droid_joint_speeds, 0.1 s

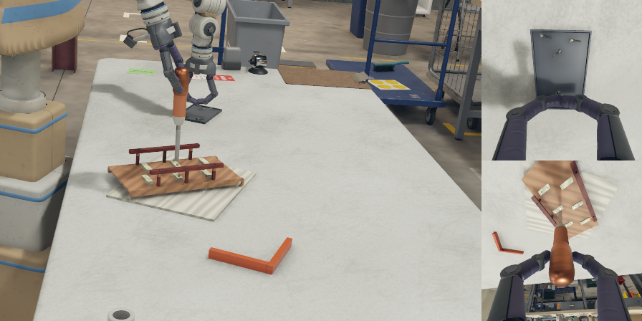R joints 110 24 -105 99 -69 -5 68, 494 -165 251, 39 9 -92, -14 99 4, 29, tips 0 -24 145, 0 22 146. L joints 77 48 -102 90 -68 -9 -49, 378 360 38, 0 0 -100, 100 0 0, 0, tips 0 5 128, 0 -7 131. Torso joints 526. Base. Camera 1027 -1787 739, -21 91 -36, 96 26 9

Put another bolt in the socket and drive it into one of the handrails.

[0.07, 0.01, 0.04, 0.01, -0.06, 0.07, 0.01, 0.89, 0.000, 0.000, 0.000, 0.000, 0.000, 0.000, -0.16, -0.20, 0.32, -0.04, -0.23, -0.13, 1.89, 1.00, 0.000, 0.000, 0.000, 0.000, 0.000, 0.000, 0.001, 0.000, 0.000, 0.00]
